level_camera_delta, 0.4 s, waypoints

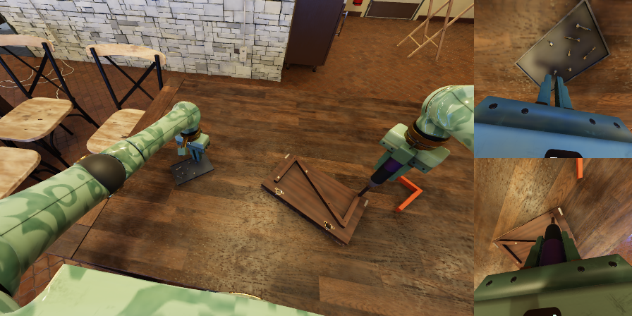R 401 440 293, -1 100 0, 58 0 -82, 33. L -155 603 467, 0 100 0, -93 0 38, 9. Base. Camera 1395, 0 79 61, 100 0 0

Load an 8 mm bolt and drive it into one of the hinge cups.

R500503500501499501490 L500500500500500500501 B500500500
